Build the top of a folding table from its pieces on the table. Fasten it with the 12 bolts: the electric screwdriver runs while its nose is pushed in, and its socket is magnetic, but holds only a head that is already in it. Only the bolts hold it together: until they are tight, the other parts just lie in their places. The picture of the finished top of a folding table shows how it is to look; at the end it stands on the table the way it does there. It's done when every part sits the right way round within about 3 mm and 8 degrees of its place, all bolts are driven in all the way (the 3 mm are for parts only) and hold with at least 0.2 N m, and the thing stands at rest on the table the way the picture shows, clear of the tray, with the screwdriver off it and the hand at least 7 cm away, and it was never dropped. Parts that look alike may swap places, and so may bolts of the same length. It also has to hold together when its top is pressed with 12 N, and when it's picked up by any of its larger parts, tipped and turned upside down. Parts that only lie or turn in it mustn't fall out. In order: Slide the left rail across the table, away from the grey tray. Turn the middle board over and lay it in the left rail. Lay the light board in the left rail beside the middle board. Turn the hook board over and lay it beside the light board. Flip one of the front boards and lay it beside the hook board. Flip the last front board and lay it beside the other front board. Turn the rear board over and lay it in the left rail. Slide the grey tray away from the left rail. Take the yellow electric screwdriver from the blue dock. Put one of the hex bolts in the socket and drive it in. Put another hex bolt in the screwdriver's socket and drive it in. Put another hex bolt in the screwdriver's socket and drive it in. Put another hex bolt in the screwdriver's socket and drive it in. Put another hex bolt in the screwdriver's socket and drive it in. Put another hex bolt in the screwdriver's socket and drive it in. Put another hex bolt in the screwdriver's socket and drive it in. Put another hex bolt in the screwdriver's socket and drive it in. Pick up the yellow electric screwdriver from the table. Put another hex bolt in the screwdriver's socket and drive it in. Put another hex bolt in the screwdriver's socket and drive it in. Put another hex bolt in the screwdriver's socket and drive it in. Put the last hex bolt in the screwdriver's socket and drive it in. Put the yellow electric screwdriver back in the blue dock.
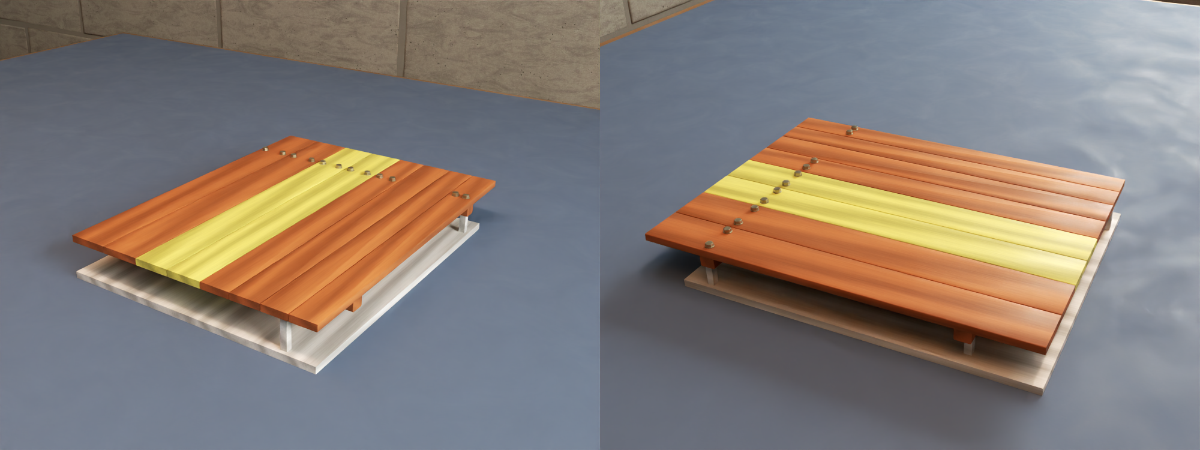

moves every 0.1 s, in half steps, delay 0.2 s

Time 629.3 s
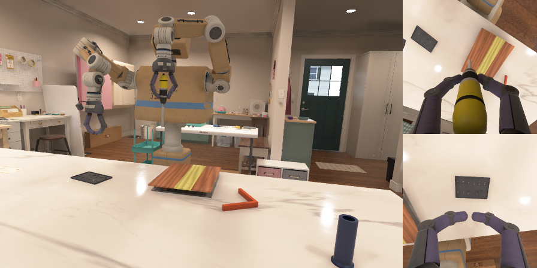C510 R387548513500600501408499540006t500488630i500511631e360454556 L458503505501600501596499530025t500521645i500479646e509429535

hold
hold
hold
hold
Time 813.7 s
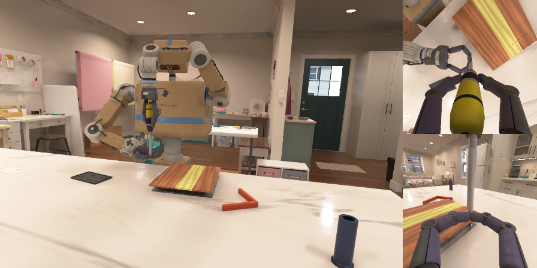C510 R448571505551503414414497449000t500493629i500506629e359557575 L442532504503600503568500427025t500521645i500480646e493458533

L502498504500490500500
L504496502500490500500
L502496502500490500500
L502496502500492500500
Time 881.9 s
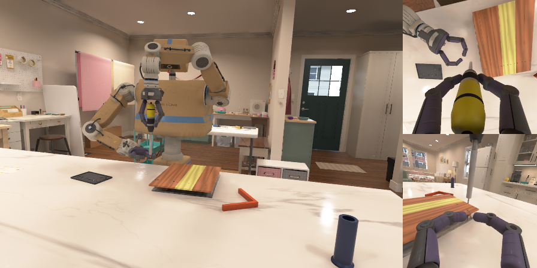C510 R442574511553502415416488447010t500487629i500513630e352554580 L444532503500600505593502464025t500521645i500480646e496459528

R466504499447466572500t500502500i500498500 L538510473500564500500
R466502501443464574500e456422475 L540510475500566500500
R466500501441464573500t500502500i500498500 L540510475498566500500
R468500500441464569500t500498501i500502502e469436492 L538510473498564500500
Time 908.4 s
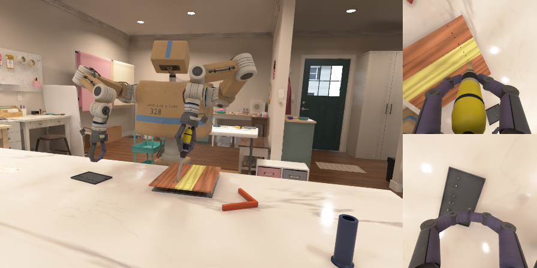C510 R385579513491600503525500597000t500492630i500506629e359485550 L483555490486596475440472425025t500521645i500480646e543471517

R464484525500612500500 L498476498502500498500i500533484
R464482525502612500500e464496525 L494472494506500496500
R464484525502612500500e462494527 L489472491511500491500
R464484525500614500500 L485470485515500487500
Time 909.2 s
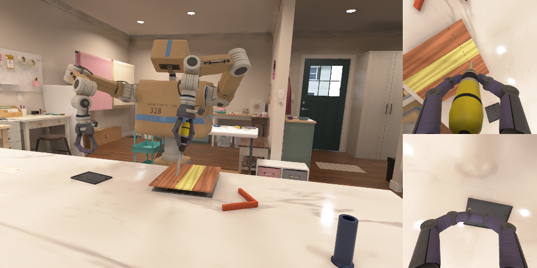C510 R366573523504600508594499465000t500492630i500506629e342483562 L480547487494599484438484423025t500521645i500480647e533466518

R470484524500604500500e465500545 L464474507509472491500i500534483e413490519
R472484522500598500500 L459474519508462495500e423490522
R479486518502578500500e480498532 L456476531504454498500e442490522
R485488513502560500500 L453478540500446500500e451490522
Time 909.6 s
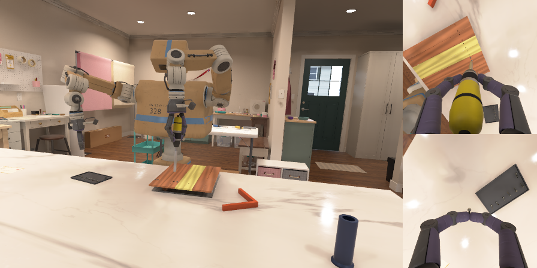C510 R358569530509600502537499407000t500492630i500506629e332483573 L473542486504600497447499415025t500521645i500480646e514463520

R493492509500536500500 L451478544500442500500e458490523
R498496506500518500500 L451480544500442500500
L451480544500442500500e457494521
L451480544500442500500e460492525
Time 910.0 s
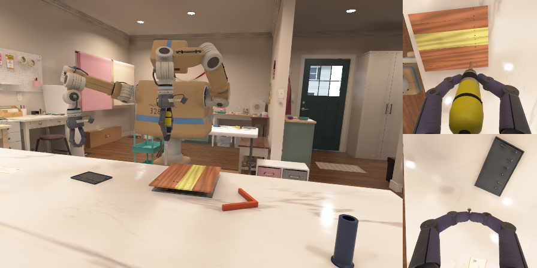C510 R355568533510600498493499400000t500492630i500506629e328483580 L462538492506600500482501402025t500521645i500480646e504460525

R502496502 L453478544500444500500
L457480541500448500500e464498525
L464484535500456502500
L474486528500464502500e477498520
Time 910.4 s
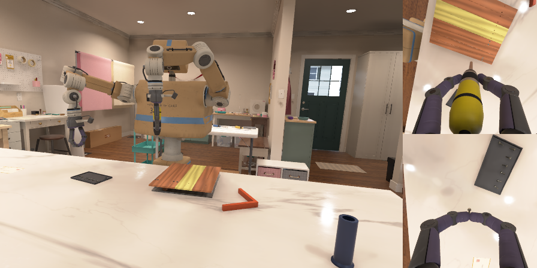C510 R355568534510600498490499400000t500492630i500506629e328483580 L450534500506600502525501403025t500521645i500480646e496458530

L485490517500478500500
L493492513500488500500
L498494506
Ri500496498
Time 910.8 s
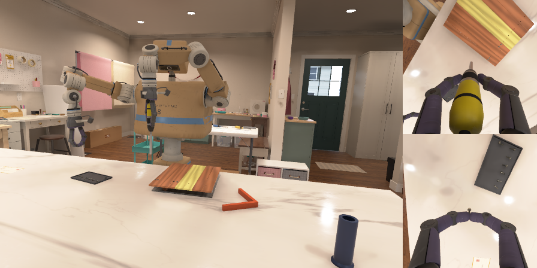C510 R355568534510600498491499400000t500492630i500506629e328483580 L443531505505600503549500413025t500521645i500480646e492458534

hold
hold
hold
hold
hold
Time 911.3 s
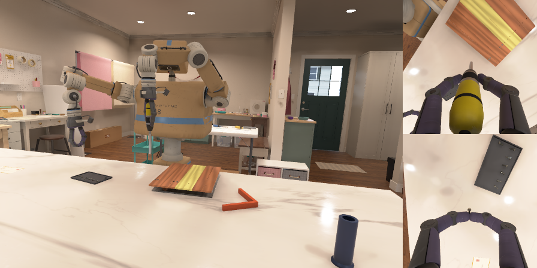C510 R355567534510600498491499400000t500492630i500506630e328483580 L442531505505600503551501414025t500521645i500480646e491458534

hold
R502496504500502500500
R497492510498508496500
R490488521497514492500 Lt500478490
R480482534497524488500
R473476542495530482500
R468472551492536477500
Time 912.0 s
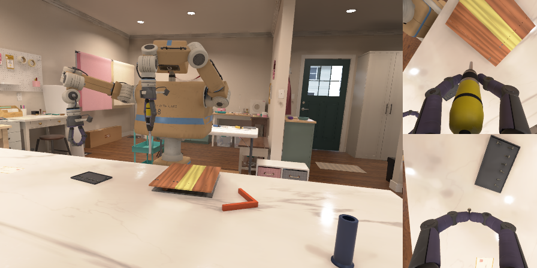C510 R354567536512599497485499401000t500492630i500506630e326484584 L442531505505600503551501414025t500521645i500480646e491458534

R468472555490538475500
R474476550490532477500
R481482544490526479500
R491486537488520479500
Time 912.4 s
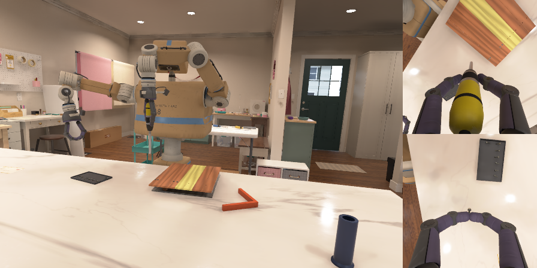C510 R347562546526596486460497408000t500492630i500506630e318491605 L442531505505600503551501414025t500521645i500480646e491458534

R500490528489514481500
R508494521489510481500
R513498515489506483500
R521500508489502483500
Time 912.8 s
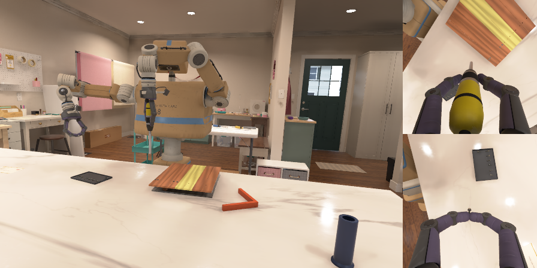C510 R345559554537589473446498416000t500492630i500506630e317500623 L442531505505600503551501414025t500521645i500480646e492458534

R528502502489498483500
R536506495489496483500
R541508491489496483500
R545510487489494483500
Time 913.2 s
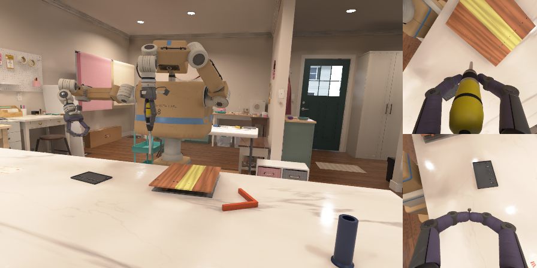C510 R348560555546582466443498418000t500492630i500506630e318506631 L442531505505600503551501414025t500521645i500480646e492458534

R549510482489494483500
R554512478489494485500
R558512474489494485500
R562512471489494483500
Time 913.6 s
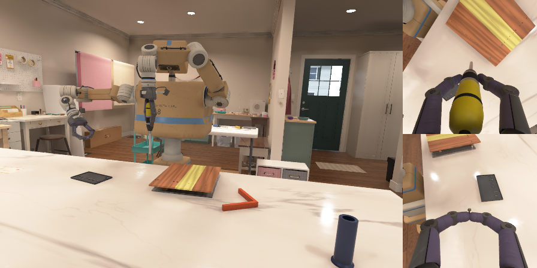C510 R359563552559571462447499415000t500492630i500506630e318507632 L442531505505600503551501414025t500521645i500480646e491458534

R566512469489494483500
R570514465489494483500
R570514465489494483500
R573516462489496483500e497508432
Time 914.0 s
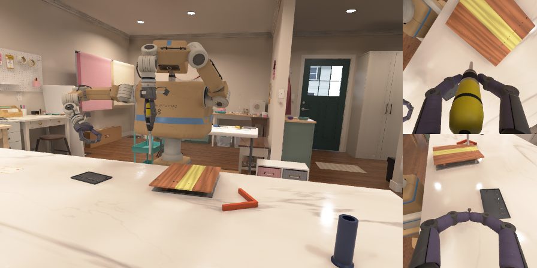C510 R372566545569561460451499413000t500492630i500506630e317505625 L442531505505600503551500414025t500521645i500480646e491458534

R573516460489498485500 Le496498504
R573514460489498485500e504524425
R573512462489498485500 Le496496498
R571516463491500485500e515540431 Lt500478491
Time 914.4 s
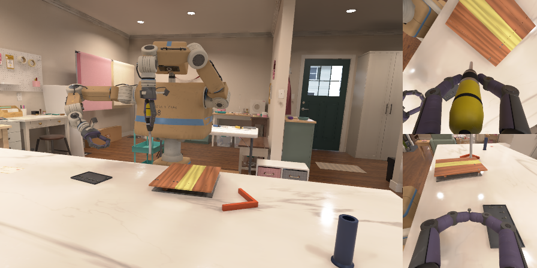C510 R387570537577549459454498411000t500493630i500506630e316505610 L442531505505600503551501414025t500521645i500480646e491458535

R571512461491502485500
R572514465491504485500t500503498
R570510465491504485500i500497499
R570510465491506487500
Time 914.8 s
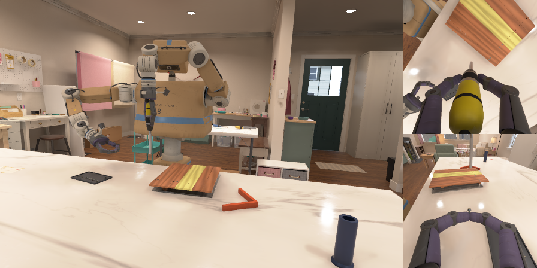C510 R402573528582537457455498411000t500493629i500506630e319512595 L442531505505600503551501414025t500521645i500480646e492457534

R570510465493508486500
R568506467493510486500e538548451
R562506469491510489500
R560506473491512491500
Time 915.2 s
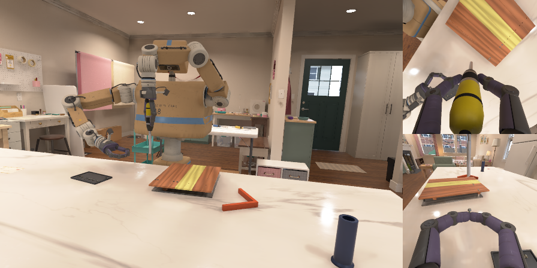C510 R417576520584526453451498413000t500493629i500505630e325523584 L442531505505600503551501414025t500521645i500480646e492457534

R558504476493512490500
R553502478493514490500t500503498
R551500480493516490500
R547498486493518492500e541544483
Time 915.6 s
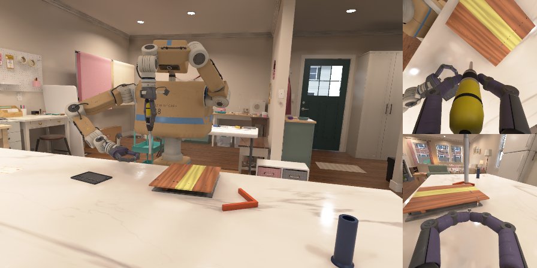C510 R430577514582516445445498416000t500493629i500505630e334532577 L442531505505600503551501414025t500521645i500480646e492457534

R543498489494518494500
R537498491496518494500
R534494493496520494500
R528492498496522496500
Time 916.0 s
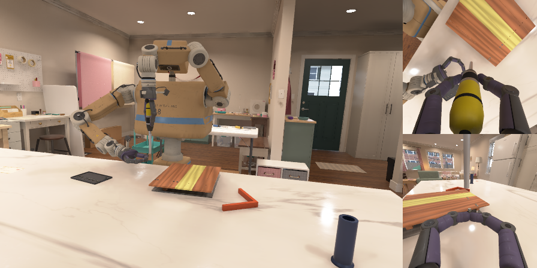C510 R439577509576509436436498424000t500493629i500505630e342542573 L442531505505600503551501414025t500521645i500480646e491457535

R526490500496524496500
R520490504496524498500
R517488507496522498500
R512488505498520498500t500503498i500498499
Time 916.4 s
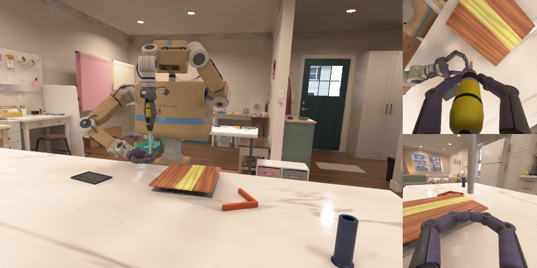C510 R445576508565505424424498435000t500493629i500505630e350551574 L442531505505600503551501414025t500521645i500480646e491457535

R510488503500518500500e532520504
R508488499500512500500
R510490495500508500500
R508492493
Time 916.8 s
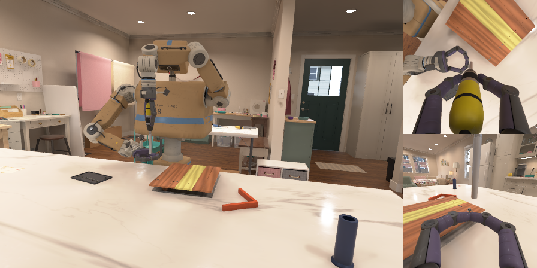C510 R448574508554503416416498446000t500493629i500506630e357557576 L442531505505600503551501414025t500521645i500480646e491457535

R508492493
R506494496498500500500
hold
Ri500498500
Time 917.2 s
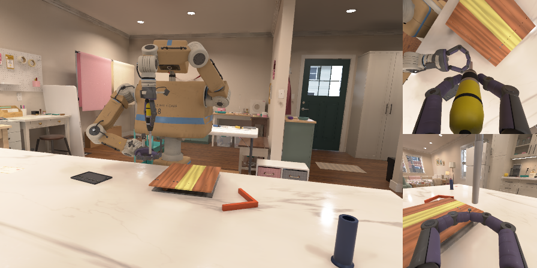C510 R449573506551503414414498449000t500493629i500506630e360558576 L442531505505600503551501414025t500521645i500480646e491457534

hold
hold
Rt500503497
Li500534482
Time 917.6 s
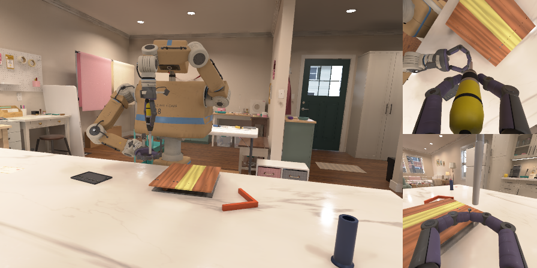C510 R449573506551503414414498449000t500493629i500506630e361558576 L442531505505600503551501414025t500521645i500480646e491457534

hold
Rt500504497
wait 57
R500496500
R496494498 Li500535482
R494490496
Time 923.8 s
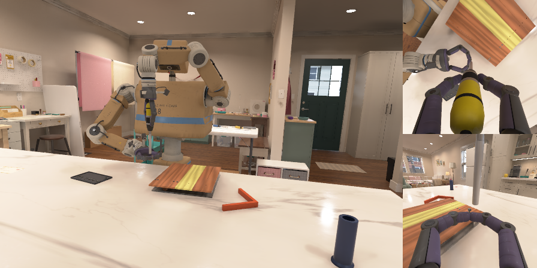C510 R449573506551503414414498449000t500493629i500505630e360558576 L442531505505600503551501414025t500521645i500480646e491457534

R494490496
R496492496
R498492498
R498494500
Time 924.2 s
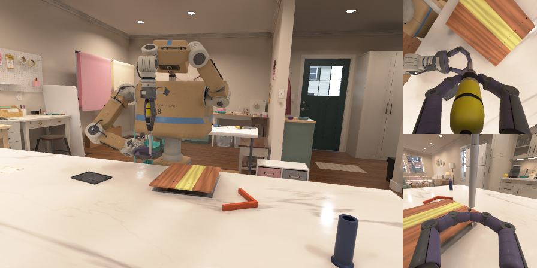C510 R448572505551503414414498449000t500493629i500505630e359557575 L442531505505600503551501414025t500521645i500480646e491457534

hold
hold
R502496502
hold
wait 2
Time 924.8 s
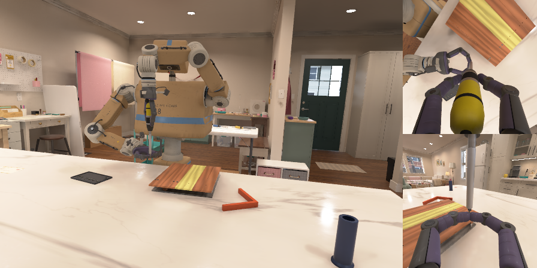C510 R447571505551503414414498449000t500493629i500505630e358557575 L442531505505600503551501414025t500521645i500480646e491457534

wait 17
L502498504
L502500502
L502500502
L502498502500498500500
L502496504500492500500
L502496504500486500500
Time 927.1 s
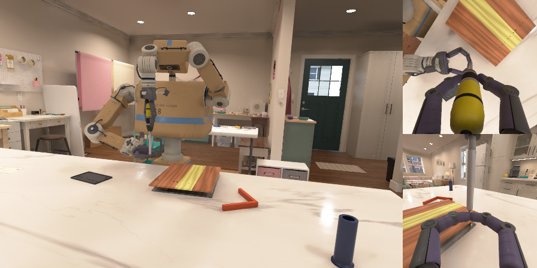C510 R447571505551503414414498449000t500493629i500505630e358557575 L442532505505600503551501414025t500521645i500480646e491457534

L502496502500484500500
L504498502500486500500
L502498504500488500500
L502496504500490500500
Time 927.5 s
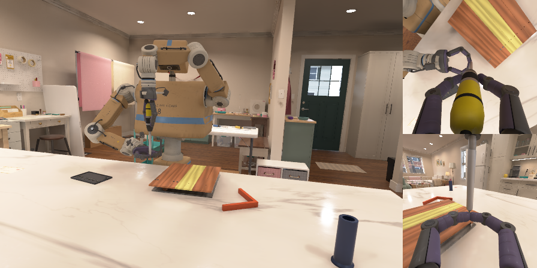C510 R447571505551503414414498449000t500493629i500505630e358557575 L442532505505600504558500419025t500521645i500480646e491458534

L502496502500490502500
L504498502500490502500
L504498502500492500500
L502496502500492500500
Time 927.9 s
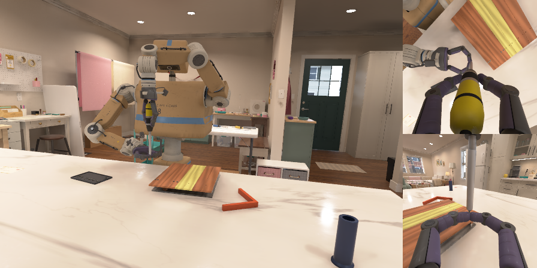C510 R447571505551503414414498449000t500493629i500505630e358557575 L442532505504600504564500423025t500521645i500480646e491458533

L502496504500492500500
L502498504500494500500
L502498502500494500500
L502496502500494500500
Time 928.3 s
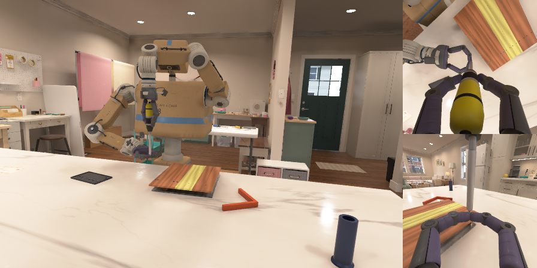C510 R447571505551503414414498449000t500493629i500505630e358557575 L442532504504600505569501428025t500521645i500480646e492459533

L504496504500494500500
L504498504500494500500
L502498502500492500500
L502496502500492500500t500479491
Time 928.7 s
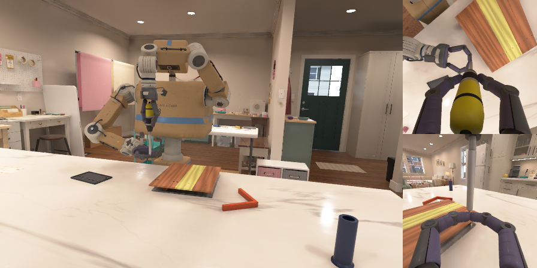C510 R447571505551502414414498449000t500493629i500505630e358557575 L442532504504600505572501431025t500521645i500480646e491459533

L502496504500494500500
L502498504500494502500
L502498502500492500500
L504496502500490500500
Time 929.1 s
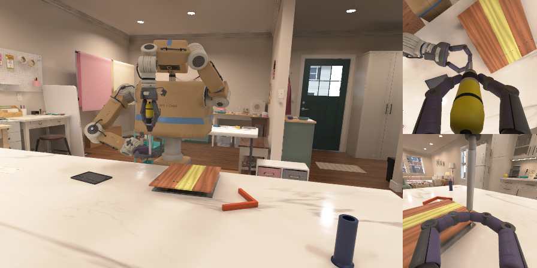C510 R447571505551502414414498449000t500493629i500505630e358557575 L442532504504600505576501435025t500521645i500480646e491459532

L502496504500490500500
L502498504500490500500
L502498502500486500500
L504496502500484502500
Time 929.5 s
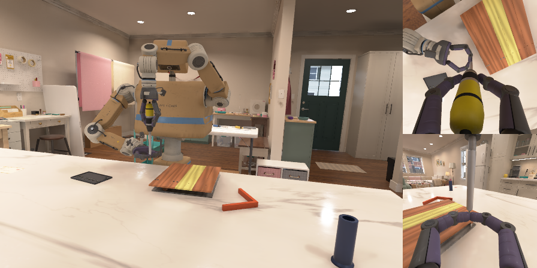C510 R447571505551503414414498449000t500493629i500505630e358557575 L442532504503600505580501440025t500521645i500480646e491460532

L504496502500482502500
L504496502500484500500
hold
L500498504500502500500
